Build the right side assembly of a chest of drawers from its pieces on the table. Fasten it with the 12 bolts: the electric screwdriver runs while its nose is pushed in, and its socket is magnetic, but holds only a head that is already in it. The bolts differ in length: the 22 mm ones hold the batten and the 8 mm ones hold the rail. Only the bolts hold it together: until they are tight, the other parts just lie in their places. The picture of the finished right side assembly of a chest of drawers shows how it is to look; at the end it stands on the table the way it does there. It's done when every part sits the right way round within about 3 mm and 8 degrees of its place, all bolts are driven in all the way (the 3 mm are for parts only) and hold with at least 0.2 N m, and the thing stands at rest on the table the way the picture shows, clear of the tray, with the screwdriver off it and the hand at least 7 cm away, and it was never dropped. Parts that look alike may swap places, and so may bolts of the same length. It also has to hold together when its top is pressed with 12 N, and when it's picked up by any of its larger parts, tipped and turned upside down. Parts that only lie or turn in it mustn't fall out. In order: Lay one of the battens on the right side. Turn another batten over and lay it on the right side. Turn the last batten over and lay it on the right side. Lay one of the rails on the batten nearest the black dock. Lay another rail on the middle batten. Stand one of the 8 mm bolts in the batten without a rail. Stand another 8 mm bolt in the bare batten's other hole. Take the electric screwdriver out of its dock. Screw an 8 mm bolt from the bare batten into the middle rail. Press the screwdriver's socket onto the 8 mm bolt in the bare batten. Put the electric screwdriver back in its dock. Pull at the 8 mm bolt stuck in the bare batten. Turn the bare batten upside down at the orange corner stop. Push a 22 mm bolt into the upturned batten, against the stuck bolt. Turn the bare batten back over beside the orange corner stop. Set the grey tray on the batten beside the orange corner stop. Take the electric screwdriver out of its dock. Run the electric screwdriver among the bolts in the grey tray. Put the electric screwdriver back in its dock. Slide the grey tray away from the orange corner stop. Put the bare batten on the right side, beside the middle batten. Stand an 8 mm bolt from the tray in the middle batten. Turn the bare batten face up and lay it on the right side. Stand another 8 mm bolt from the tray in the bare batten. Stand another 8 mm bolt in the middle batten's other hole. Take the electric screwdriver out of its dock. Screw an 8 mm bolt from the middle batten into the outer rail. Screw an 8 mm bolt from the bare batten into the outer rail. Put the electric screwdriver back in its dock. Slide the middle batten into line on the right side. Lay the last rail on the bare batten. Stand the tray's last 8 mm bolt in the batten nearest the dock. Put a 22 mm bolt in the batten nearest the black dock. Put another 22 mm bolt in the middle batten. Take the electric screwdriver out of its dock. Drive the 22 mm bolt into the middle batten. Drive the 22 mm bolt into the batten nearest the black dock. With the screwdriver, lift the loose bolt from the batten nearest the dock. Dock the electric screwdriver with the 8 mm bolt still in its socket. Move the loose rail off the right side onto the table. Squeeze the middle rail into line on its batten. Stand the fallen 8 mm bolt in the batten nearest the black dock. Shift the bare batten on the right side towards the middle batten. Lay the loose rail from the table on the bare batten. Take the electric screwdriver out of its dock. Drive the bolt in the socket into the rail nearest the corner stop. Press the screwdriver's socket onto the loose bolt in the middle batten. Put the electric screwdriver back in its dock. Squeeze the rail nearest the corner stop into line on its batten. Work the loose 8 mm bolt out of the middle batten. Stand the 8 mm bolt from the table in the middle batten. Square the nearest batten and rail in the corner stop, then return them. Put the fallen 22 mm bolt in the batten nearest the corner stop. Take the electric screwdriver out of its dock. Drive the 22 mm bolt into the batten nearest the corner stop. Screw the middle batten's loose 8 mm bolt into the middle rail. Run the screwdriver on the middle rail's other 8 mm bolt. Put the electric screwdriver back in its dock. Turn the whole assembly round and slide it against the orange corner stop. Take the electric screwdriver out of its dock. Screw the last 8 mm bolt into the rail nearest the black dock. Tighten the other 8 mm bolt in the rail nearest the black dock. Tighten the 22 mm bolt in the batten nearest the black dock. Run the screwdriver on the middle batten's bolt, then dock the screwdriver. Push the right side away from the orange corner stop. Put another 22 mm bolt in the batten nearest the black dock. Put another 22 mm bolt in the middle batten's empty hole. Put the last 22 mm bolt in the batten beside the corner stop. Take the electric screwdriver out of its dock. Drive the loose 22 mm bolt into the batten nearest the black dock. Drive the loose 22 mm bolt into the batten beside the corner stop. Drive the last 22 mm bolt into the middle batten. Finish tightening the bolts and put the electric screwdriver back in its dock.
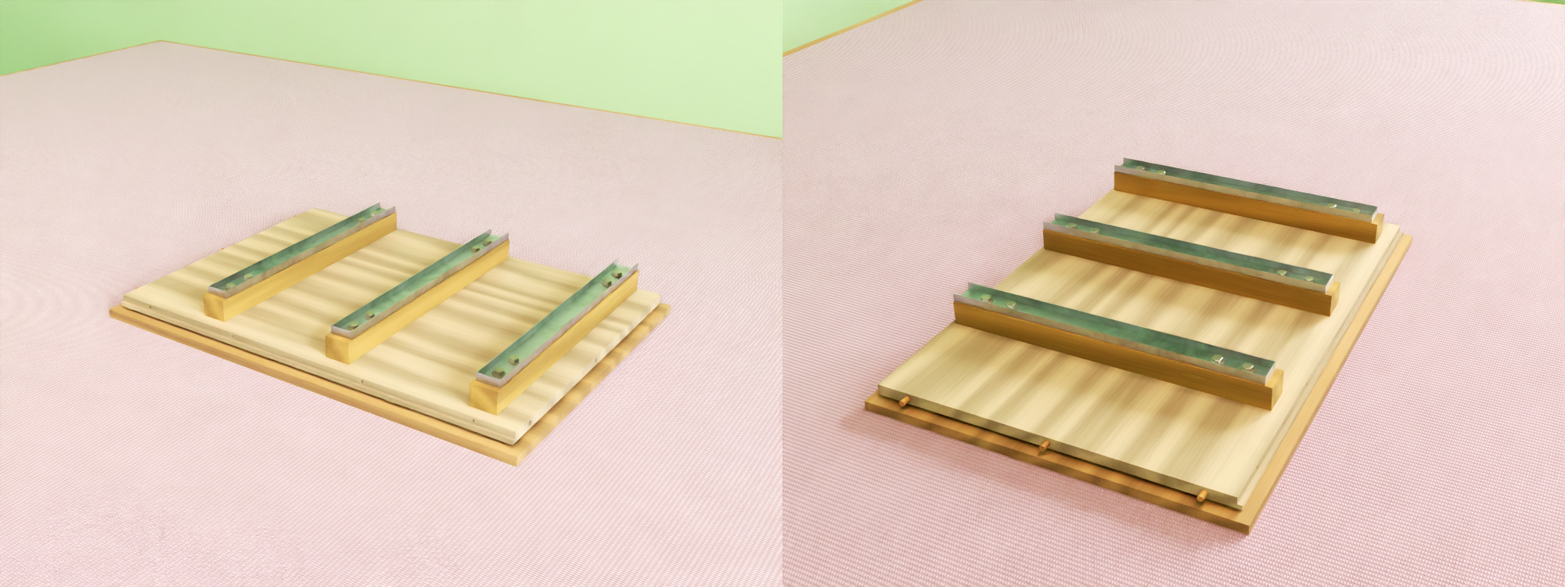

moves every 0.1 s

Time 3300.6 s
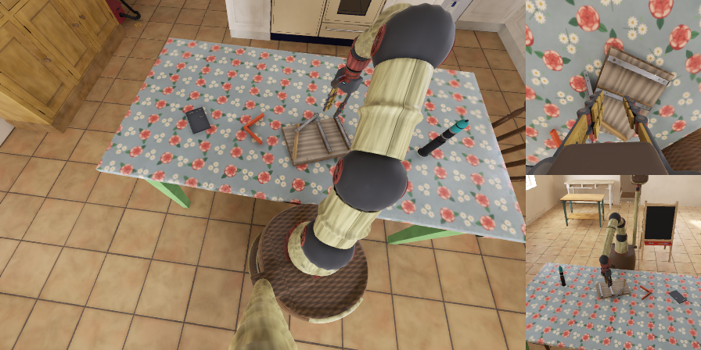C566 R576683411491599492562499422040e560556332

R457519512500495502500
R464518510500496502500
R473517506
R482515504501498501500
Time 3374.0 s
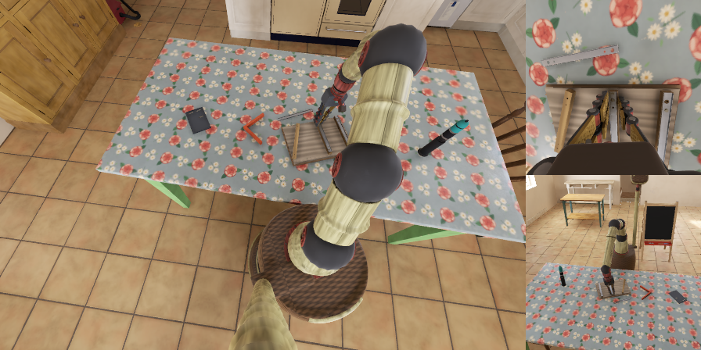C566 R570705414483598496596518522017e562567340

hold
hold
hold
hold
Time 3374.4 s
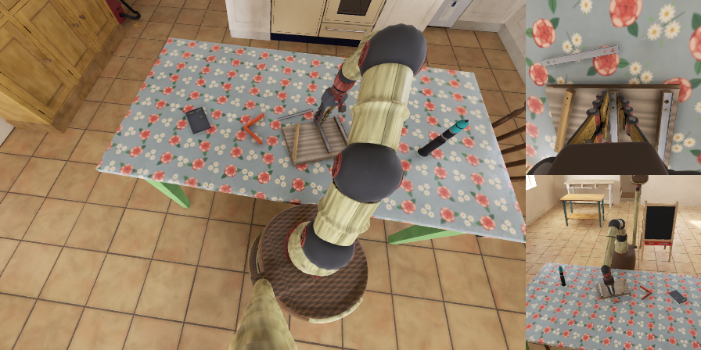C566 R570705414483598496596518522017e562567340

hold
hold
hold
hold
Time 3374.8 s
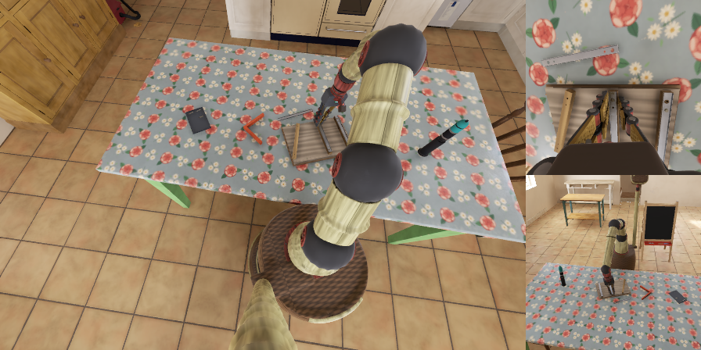C566 R570705414483598496596518522017e562567340

hold
hold
hold
hold
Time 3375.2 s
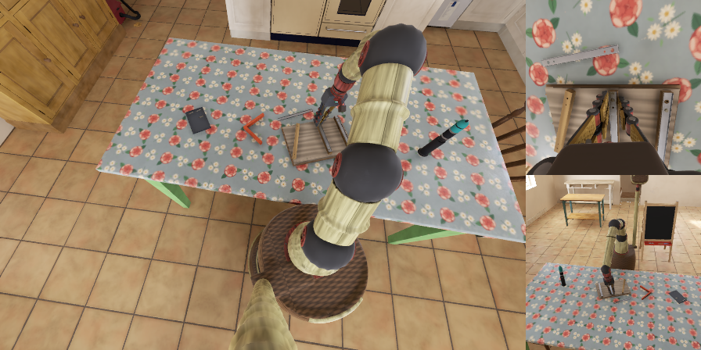C566 R570705414483598496596518522017e562567340

hold
hold
hold
hold
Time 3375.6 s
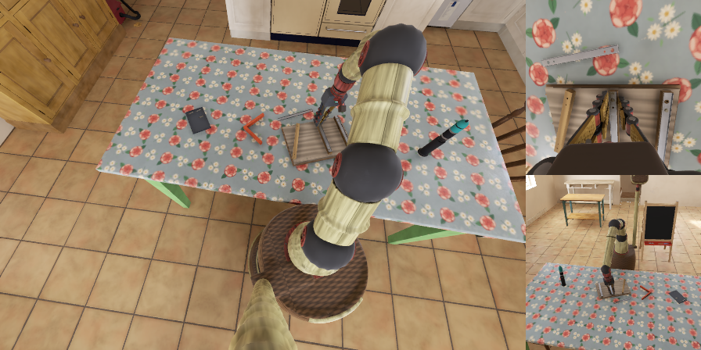C566 R570705414483598496596518522017e562567340

hold
hold
hold
hold
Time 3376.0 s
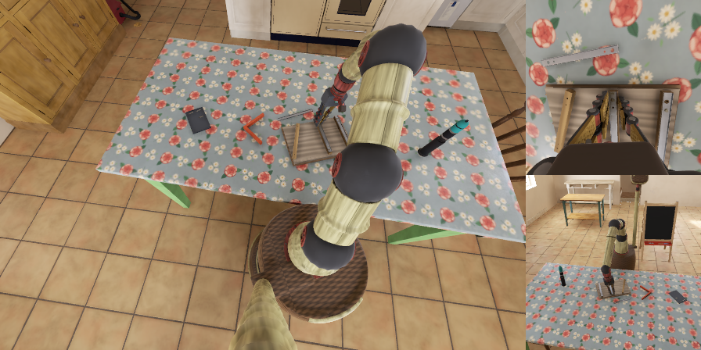C566 R570705414483598496596518522017e562567340

hold
hold
hold
hold
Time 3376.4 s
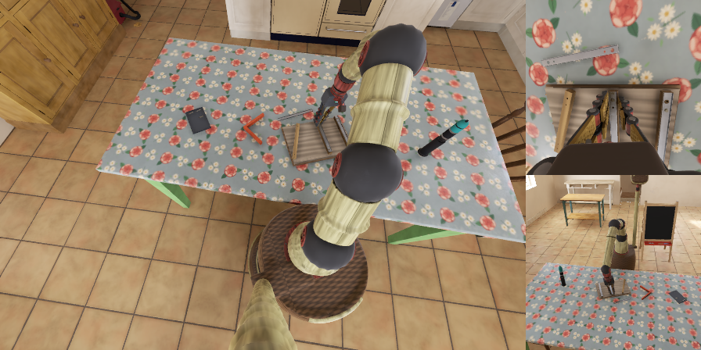C566 R570705414483598496596518522017e562567340

hold
hold
hold
hold
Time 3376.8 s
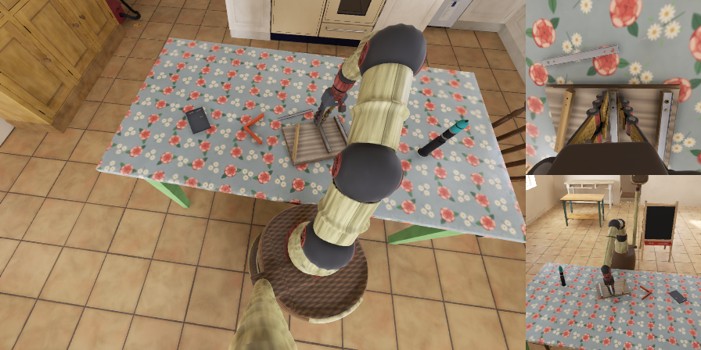C566 R570705414483598496596518522017e562567340

hold
hold
hold
hold
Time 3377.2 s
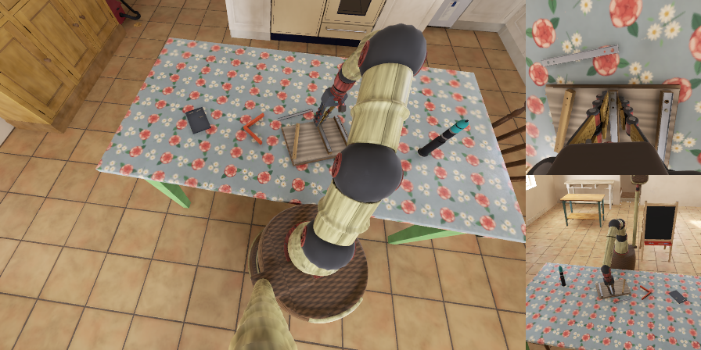C566 R570705414483598496596518522017e562567340

hold
hold
hold
hold
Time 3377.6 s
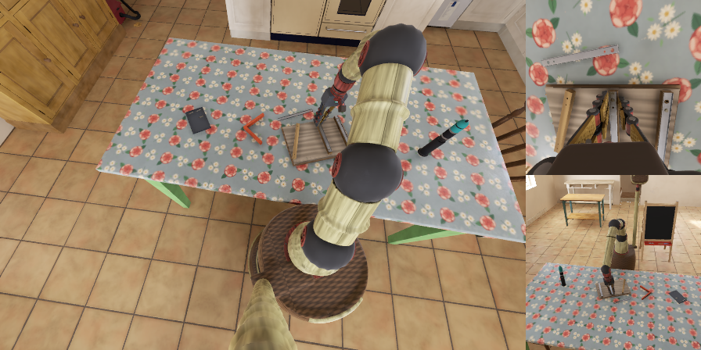C566 R570705414483598496596518522017e562567340

hold
hold
hold
hold
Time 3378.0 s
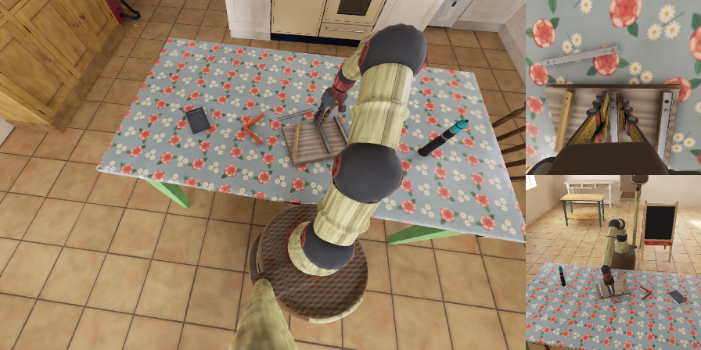C566 R570705414483598496596518522017e562567340

hold
hold
hold
hold
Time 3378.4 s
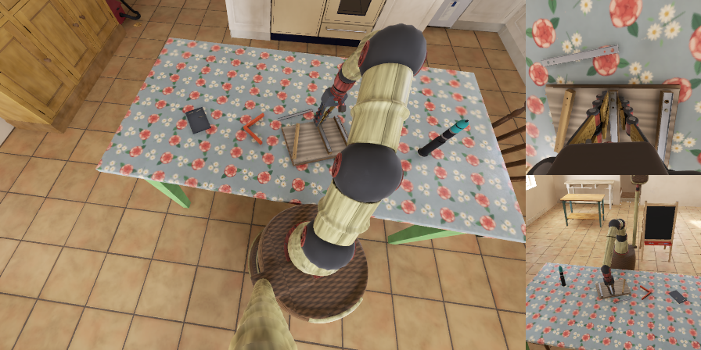C566 R570705414483598496596517522017e562567340

hold
hold
hold
hold
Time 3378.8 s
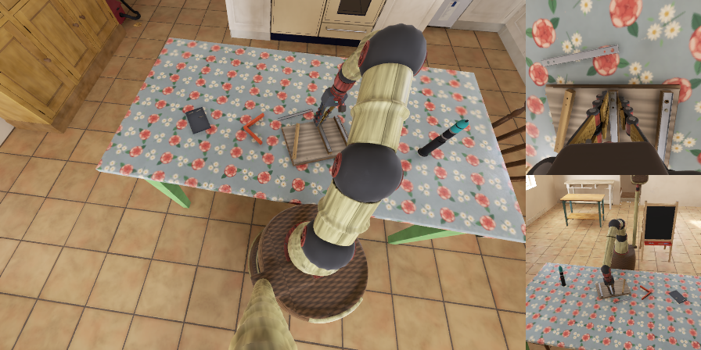C566 R570705414483598496596518522017e562567340

hold
hold
hold
hold
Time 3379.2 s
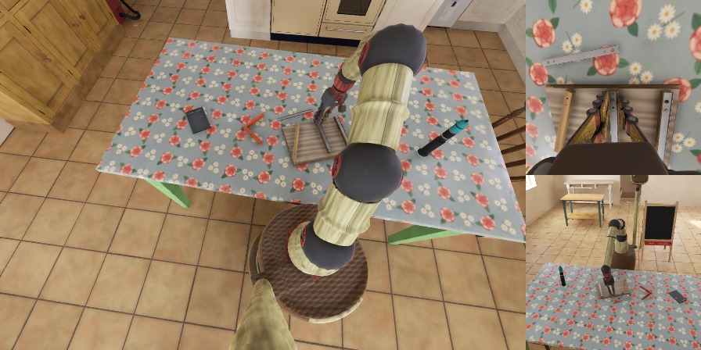C566 R570705414483598496596517522017e562567340

hold
hold
hold
hold
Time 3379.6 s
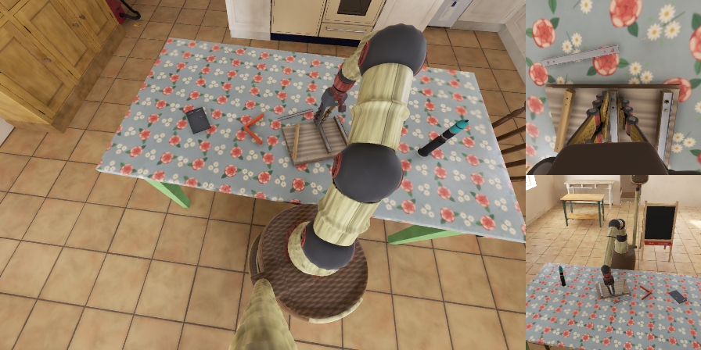C566 R570705414483598496596517522017e562567340

hold
hold
hold
hold
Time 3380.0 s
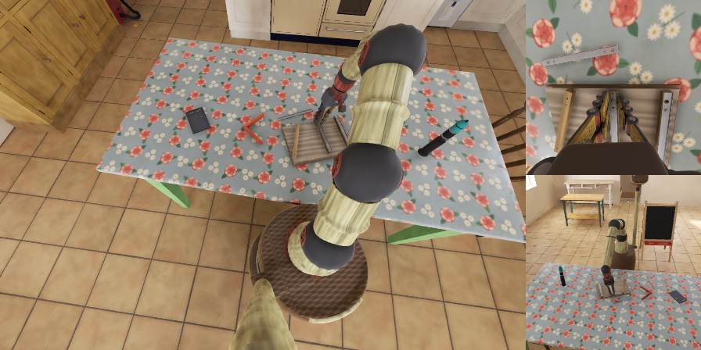C566 R570705414483598496596517522017e562567340

hold
hold
hold
hold
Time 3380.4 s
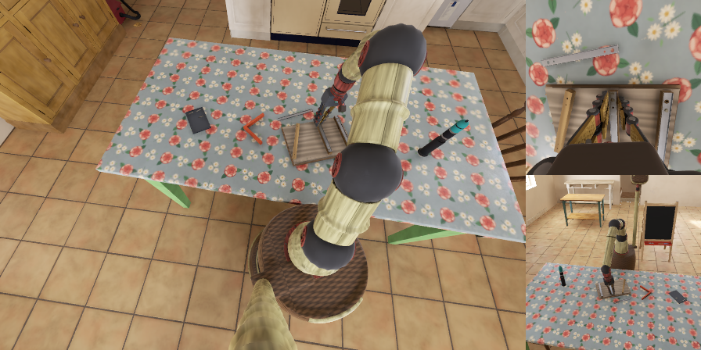C566 R570705414483598496596517522017e562567340

hold
hold
hold
hold
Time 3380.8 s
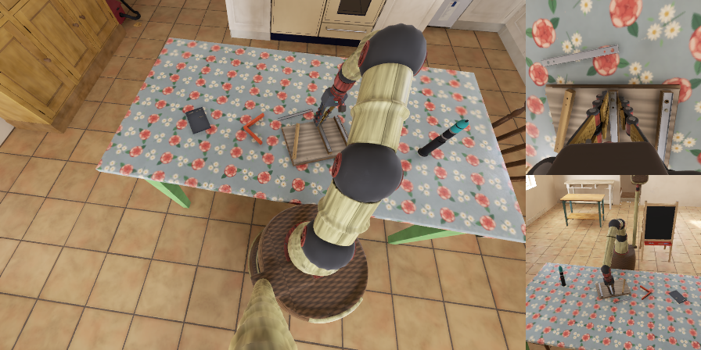C566 R570705414483598496596517522017e562567340

hold
hold
hold
hold
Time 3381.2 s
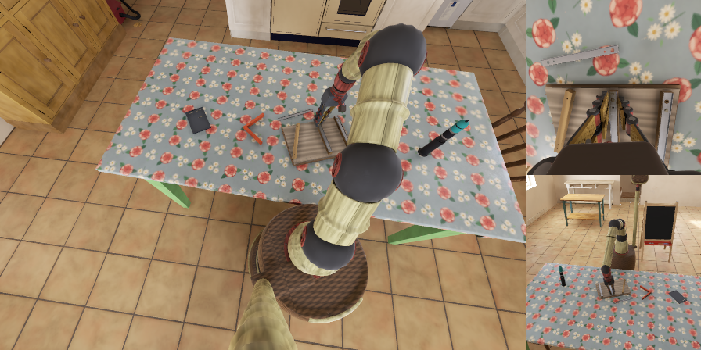C566 R570705414483598496596517522017e562567340

hold
hold
hold
hold
